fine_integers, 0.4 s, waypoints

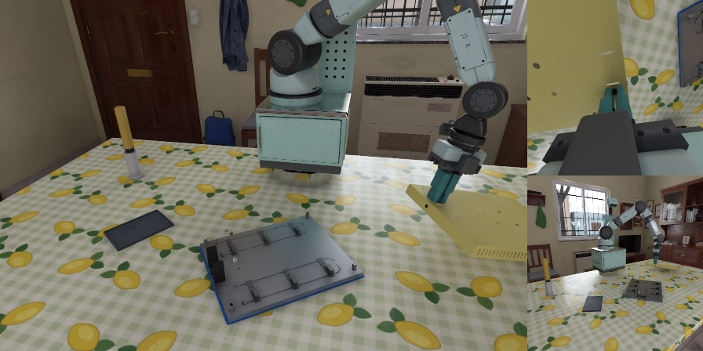R 258 345 866, 9 -23 -97, 38 -89 24, 9. Camera 1001 154 1282, -85 -25 -46, -26 96 -4
25785,34467,86565,28392,5833,635,940

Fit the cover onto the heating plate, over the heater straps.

28383,39062,94308,24994,7077,1988,0
